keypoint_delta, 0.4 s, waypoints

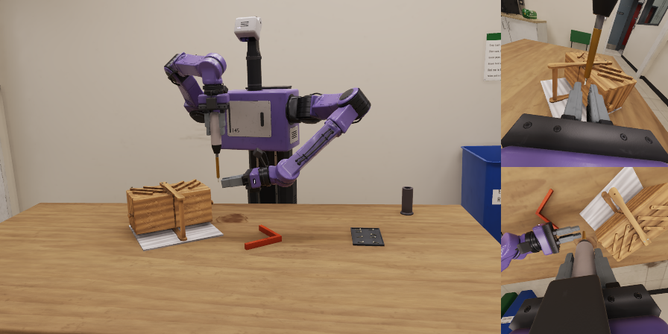R -124 209 1522, 0 100 0, -99 0 15, 35. L -99 385 1520, -98 16 14, 14 0 99, 14. Base. Camera 1324, -1 21 98, 100 4 0

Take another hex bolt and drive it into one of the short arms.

R373490518465500504533500494 L622483478542605492544606492 B500500500
